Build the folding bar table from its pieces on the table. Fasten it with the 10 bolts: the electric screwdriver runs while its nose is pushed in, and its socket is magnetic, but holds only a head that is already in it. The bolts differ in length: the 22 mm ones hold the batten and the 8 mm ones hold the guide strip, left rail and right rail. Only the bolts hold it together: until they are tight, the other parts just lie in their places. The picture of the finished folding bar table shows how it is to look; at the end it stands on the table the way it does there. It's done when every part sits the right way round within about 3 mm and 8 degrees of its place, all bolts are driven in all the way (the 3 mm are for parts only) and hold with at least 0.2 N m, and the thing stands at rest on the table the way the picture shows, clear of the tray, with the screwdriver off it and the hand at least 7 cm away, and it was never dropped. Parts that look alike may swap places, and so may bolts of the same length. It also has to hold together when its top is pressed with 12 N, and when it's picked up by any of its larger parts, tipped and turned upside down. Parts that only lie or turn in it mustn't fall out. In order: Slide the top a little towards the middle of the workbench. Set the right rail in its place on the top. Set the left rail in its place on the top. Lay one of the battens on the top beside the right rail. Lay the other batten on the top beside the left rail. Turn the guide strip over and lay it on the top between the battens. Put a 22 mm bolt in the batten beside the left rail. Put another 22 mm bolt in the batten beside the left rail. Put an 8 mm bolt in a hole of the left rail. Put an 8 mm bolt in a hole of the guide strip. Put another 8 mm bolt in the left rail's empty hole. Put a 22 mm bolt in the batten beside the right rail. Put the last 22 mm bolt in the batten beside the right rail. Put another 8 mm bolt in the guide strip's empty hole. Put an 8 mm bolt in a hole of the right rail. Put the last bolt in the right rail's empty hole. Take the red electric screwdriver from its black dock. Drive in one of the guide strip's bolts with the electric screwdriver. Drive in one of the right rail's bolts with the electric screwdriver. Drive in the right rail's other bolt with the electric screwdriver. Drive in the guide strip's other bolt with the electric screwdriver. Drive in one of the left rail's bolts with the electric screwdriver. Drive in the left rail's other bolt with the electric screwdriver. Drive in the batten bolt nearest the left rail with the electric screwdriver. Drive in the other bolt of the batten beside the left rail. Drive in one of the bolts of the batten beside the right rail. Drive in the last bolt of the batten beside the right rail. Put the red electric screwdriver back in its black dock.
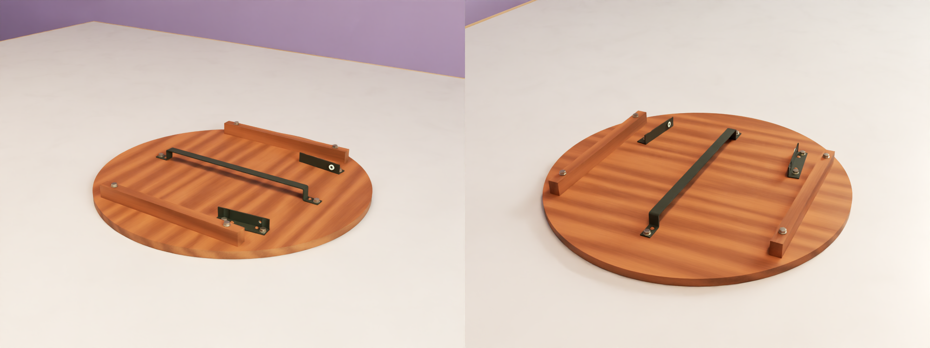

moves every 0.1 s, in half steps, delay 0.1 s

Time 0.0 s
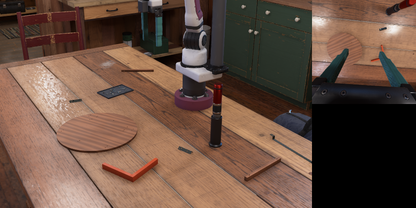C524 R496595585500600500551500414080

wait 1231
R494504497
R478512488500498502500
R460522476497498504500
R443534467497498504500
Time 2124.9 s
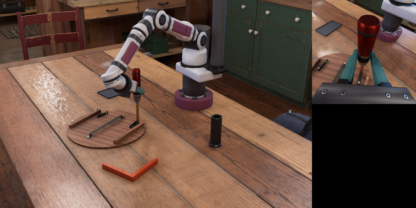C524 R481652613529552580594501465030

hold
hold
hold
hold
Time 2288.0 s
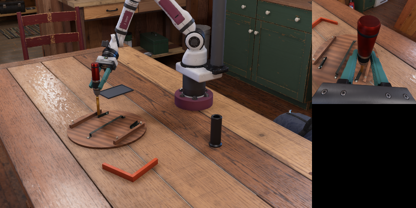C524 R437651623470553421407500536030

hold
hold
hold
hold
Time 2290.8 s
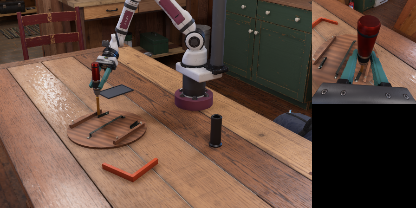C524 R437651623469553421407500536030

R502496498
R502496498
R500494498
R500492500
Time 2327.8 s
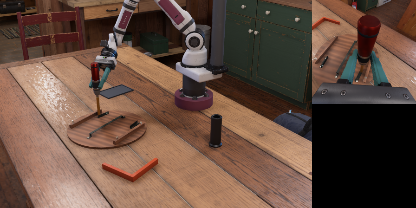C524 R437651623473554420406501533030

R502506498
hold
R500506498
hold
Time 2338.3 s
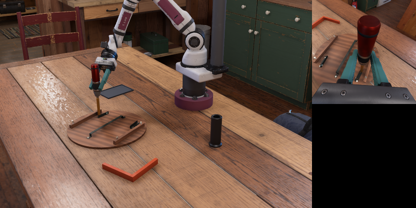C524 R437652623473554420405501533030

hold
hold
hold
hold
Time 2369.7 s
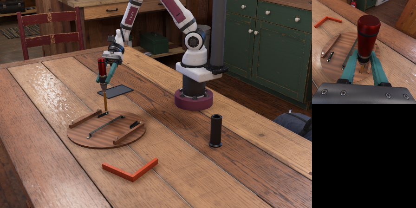C524 R443648630471554421406501535030

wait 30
R500500500
R500504500
R500506500
R500504500
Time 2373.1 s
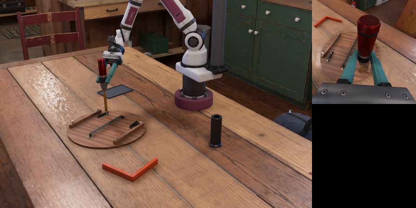C524 R443649631471554421406501535030

R500504500
hold
hold
R500500502
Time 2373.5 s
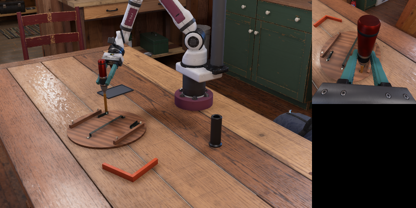C524 R443650630471554421406501535030

R500502502
hold
R500502500
R500502498
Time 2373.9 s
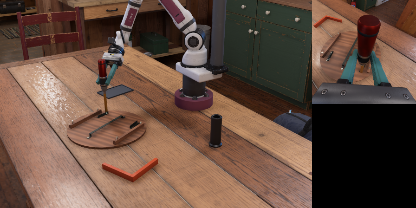C524 R443650631471554421406502535030

R501502496
R501502496
R501502494
hold
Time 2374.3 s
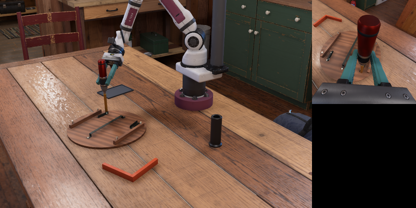C524 R443650630471554421406501535030

hold
hold
hold
hold
hold
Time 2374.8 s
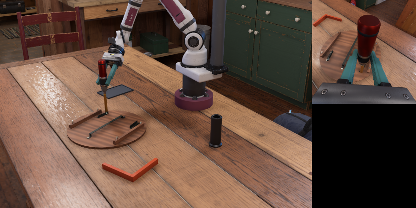C524 R443650630471555422406501535030

hold
hold
hold
hold
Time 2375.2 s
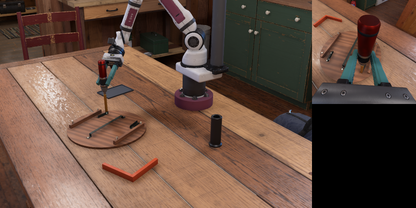C524 R443650630471554421406501535030

hold
hold
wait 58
R500500502
R500502502
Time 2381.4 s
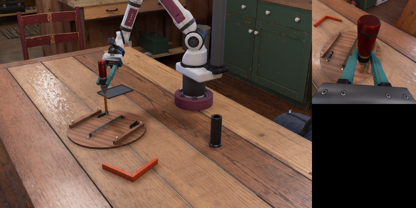C524 R443650630471554421406501535030

R500504502
R500506502
R500506500
R500506500
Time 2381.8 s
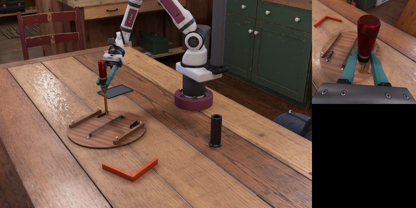C524 R443651630471553421406502535030

R498506500
hold
hold
hold
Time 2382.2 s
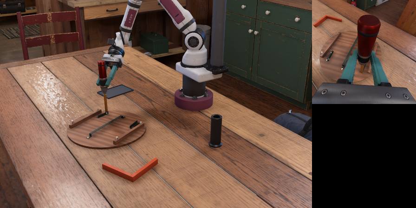C524 R443651630472554421406502535030

R500506500
hold
hold
hold
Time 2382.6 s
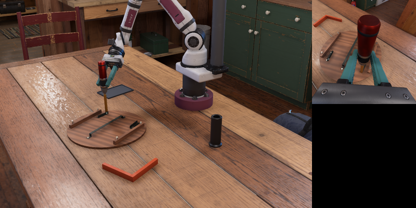C524 R443651630471554421406502535030

hold
hold
hold
hold
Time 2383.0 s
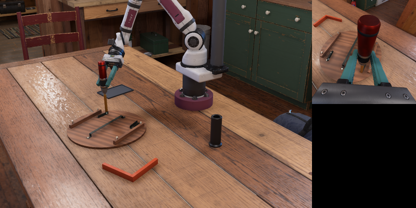C524 R443651630471554421406502535030

hold
hold
hold
hold
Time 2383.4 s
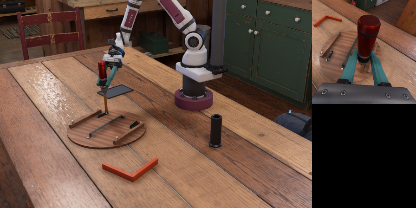C524 R443651630471554421406502535030

hold
hold
hold
hold
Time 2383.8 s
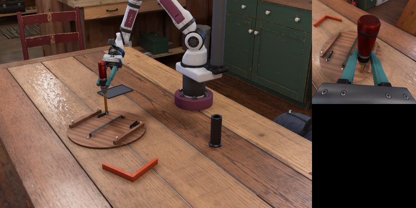C524 R443652630471554421406502535030

hold
hold
hold
hold
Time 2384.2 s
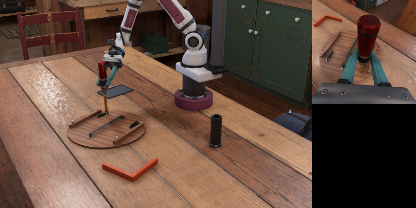C524 R443652630471554421406502535030

hold
hold
hold
hold
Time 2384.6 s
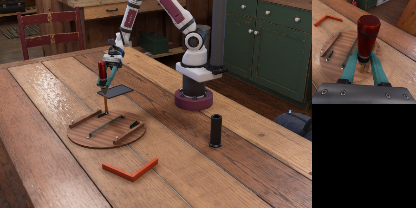C524 R443652630472554420406502534030

hold
hold
hold
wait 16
R500504500
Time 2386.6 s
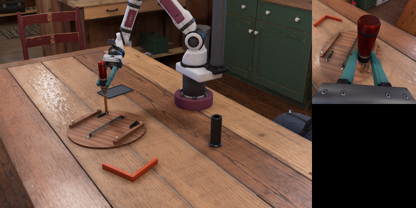C524 R443652630471554421406502535030

hold
hold
R500504498
hold
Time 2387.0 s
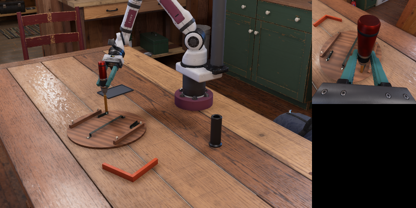C524 R443652630471554421406502535030

hold
R500504500
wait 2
R498504500
hold
R500506500
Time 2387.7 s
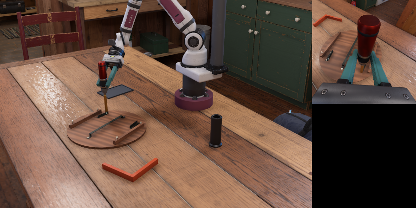C524 R443652630472554421406502535030

hold
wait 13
R498506500
hold
hold
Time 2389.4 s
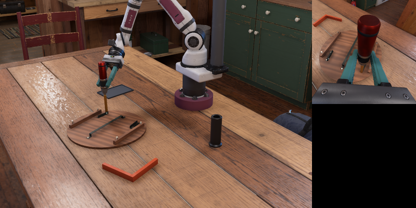C524 R443652630471554421406502535030

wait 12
R500502498
R500496498
R500496500
R500500500
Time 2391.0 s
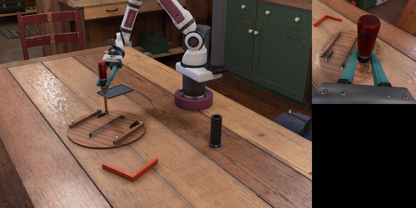C524 R443651630471554421406502535030

R500504500
R500506500
R500508500
R498510500
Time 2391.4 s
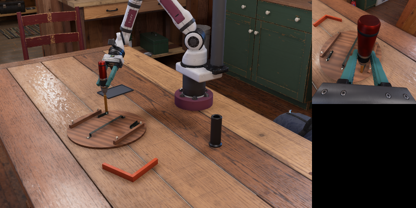C524 R443652630471554421406502535030

R498508500
hold
hold
hold
